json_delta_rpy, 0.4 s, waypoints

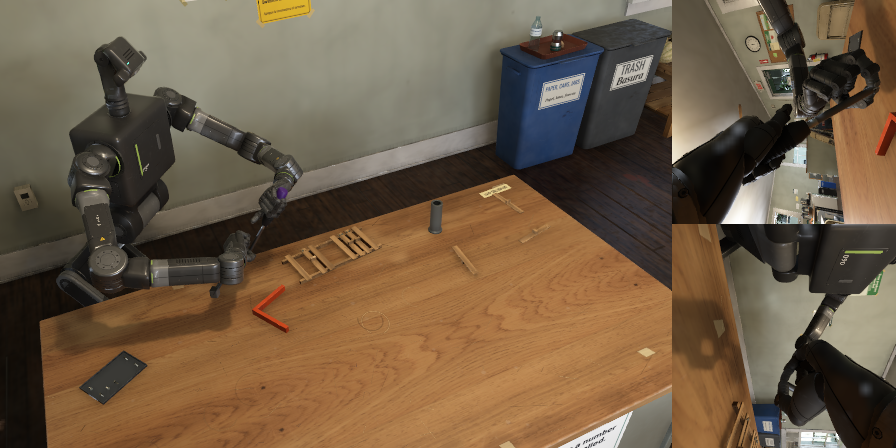R 449 -143 879, 29 75 -59, -81 52 26, 0, tips 18 40 107, 19 52 108, 7 45 63, -10 43 56, -22 42 51. L 555 -141 1001, 57 -72 -40, 56 69 -45, 0, tips 65 -96 79, 21 -30 76, 5 -27 64, -11 -26 61, -29 -45 74. Base. Camera 1118 -1407 2001, -24 77 -59, 96 27 -5

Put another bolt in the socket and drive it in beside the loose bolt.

{"right": {"position": {"x": -0.8, "y": 0.9, "z": 0.1}, "rotation": {"roll": 2.6, "pitch": 0.9, "yaw": 4.0}, "thumb": {"thumb_x": 0.1, "thumb_y": 14.0, "thumb_z": -7.9}, "index": {"index_x": 4.0, "index_y": -17.0, "index_z": -16.0}, "middle": {"middle_x": 0.0, "middle_y": -0.3, "middle_z": 0.1}, "ring": {"ring_x": -0.5, "ring_y": -0.4, "ring_z": 0.5}, "little": {"little_x": 0.6, "little_y": -0.7, "little_z": 0.5}}, "left": {"position": {"x": -1.3, "y": -4.3, "z": 0.7}, "rotation": {"roll": -1.9, "pitch": -0.6, "yaw": -4.0}, "thumb": {"thumb_x": -0.3, "thumb_y": 0.2, "thumb_z": 0.9}, "index": {"index_x": 0.2, "index_y": -0.1, "index_z": -2.9}, "middle": {"middle_x": 0.3, "middle_y": -1.4, "middle_z": -2.3}, "ring": {"ring_x": 0.0, "ring_y": -1.7, "ring_z": -1.3}, "little": {"little_x": 0.0, "little_y": 0.1, "little_z": -0.3}}, "base": {"forward": 0.0, "left": -0.1, "turn_left": 0.0}}
